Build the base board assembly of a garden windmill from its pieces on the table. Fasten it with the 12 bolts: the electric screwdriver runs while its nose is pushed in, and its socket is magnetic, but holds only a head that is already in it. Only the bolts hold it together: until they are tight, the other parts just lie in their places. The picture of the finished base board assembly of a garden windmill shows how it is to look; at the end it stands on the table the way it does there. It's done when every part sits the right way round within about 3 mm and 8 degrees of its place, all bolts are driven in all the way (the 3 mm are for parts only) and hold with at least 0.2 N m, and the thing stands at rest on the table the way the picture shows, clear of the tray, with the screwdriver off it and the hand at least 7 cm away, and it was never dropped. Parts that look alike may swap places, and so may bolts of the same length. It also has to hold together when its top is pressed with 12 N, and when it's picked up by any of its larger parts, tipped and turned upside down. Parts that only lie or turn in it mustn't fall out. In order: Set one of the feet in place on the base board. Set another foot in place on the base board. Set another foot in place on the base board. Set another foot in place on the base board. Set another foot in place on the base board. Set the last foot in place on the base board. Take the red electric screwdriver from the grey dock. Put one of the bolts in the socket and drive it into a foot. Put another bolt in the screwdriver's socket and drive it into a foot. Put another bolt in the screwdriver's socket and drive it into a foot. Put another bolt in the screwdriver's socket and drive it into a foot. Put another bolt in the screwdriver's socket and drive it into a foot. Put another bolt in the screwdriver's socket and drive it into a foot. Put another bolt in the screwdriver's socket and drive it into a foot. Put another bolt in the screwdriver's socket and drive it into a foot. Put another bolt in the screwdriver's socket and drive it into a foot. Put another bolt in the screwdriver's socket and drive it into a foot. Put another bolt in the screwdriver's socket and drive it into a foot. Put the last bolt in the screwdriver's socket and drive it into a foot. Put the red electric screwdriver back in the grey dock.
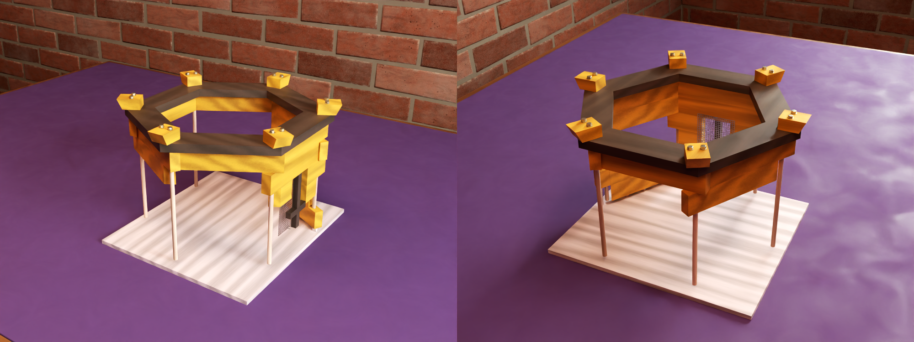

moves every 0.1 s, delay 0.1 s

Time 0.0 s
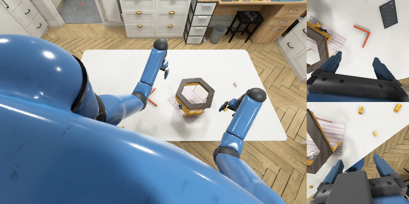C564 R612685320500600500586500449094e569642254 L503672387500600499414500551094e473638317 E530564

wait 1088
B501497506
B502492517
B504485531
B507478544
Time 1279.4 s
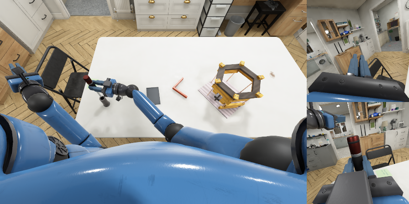C564 R407645346401498516516500599029e519641278 L345603342430492571558550564008e433652253 E500564

hold
hold
hold
hold
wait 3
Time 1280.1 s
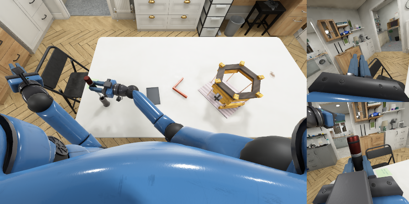C564 R407647346401498516516500599029e519641278 L345603342430492571558550564008e433652253 E500564

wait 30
R500499499
R500501499
R499503499
R499505499
R500507499
R500511500
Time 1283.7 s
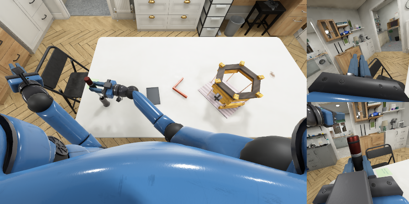C564 R406648346401498517517500599029e518641278 L345603342430492571558550564008e433652253 E500564

R499514500
R500517500
R500519499
R500521499
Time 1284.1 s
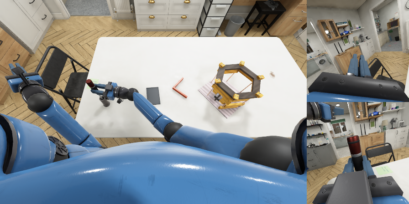C564 R406655346401498516516500599029e517640279 L345603342430492571558550564008e433652253 E500564

R500521499
R500519500
R500514501
R501509500
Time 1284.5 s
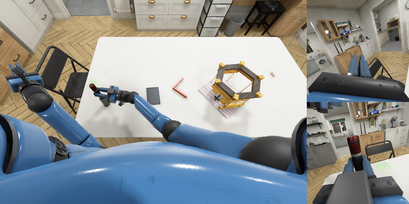C564 R406664346401497516516500599029e515639281 L345603342430492571558550564008e433652253 E500564

R501505500
hold
hold
hold
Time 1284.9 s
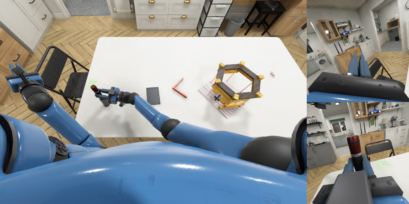C564 R406667346401498517517500599029e515638283 L345603342430492571558550564008e433652253 E500564

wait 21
R500500499
R500502499
R500503500
R500505501
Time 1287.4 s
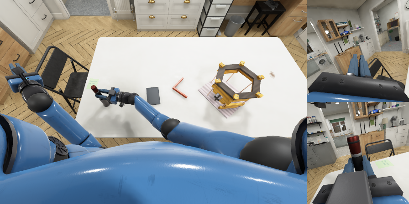C564 R406668346401498516516500599029e514638283 L345603342430492571558550564008e433652253 E500564

R501507500
R501507500
R500506500
R499505500
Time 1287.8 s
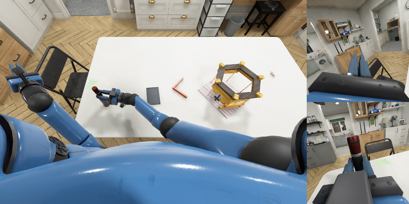C564 R406671346401498516516500599029e513636284 L345603342430492571558550564008e433652253 E500564

R499505499
R500503499
R500502500
hold
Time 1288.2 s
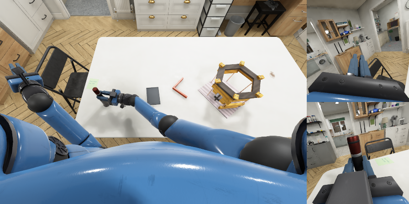C564 R406673346401498516516500599029e512635286 L345603342430492571558550564008e433652254 E500564

R500500500
hold
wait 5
R500500500500500500532
hold
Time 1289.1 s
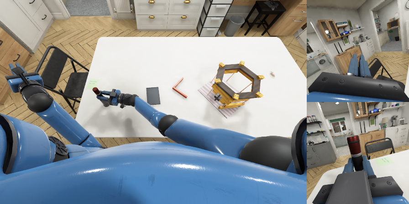C564 R406673346401498516516500599029e511635286 L345603342430492571558550564008e433652254 E500564

hold
hold
R500500500
hold
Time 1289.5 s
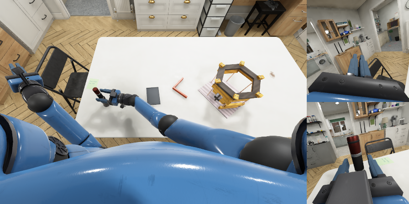C564 R406673346401498516516500599058e511635286 L345603342430492571558550564008e433652254 E500564

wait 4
R502500500
R505500499
R510500498
R516500497
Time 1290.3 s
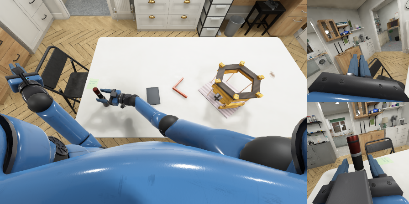C564 R407673346401498516516501599061e512635285 L345603342430492571558550564008e433652253 E500564

R522500496
R525500495
R525500495
R524500495
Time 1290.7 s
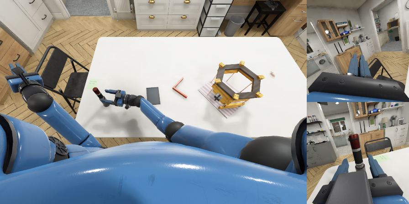C564 R414673345401498516516501599061e520642279 L345603342430492571558550564008e433652254 E500564

R518500496
R512500498
R506500499
hold
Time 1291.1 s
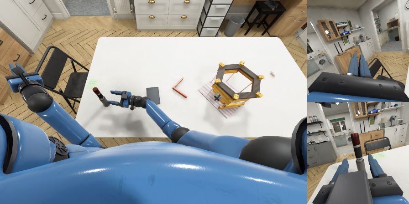C564 R423674343401498516516501599061e527645275 L345603342430492571558550564008e433652254 E500564

hold
hold
hold
hold
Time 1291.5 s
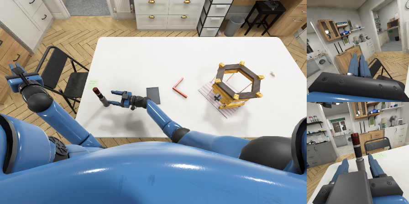C564 R424674343401498516516500599061e527645274 L345603342430492571558550564008e433652254 E500564

hold
hold
hold
hold
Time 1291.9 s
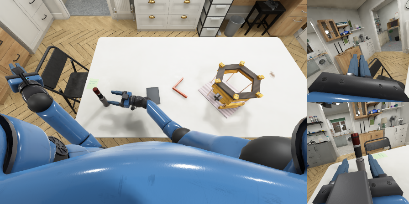C564 R424674343401498516516500599061e527645274 L345603342430492571558550564008e433652254 E500564

done
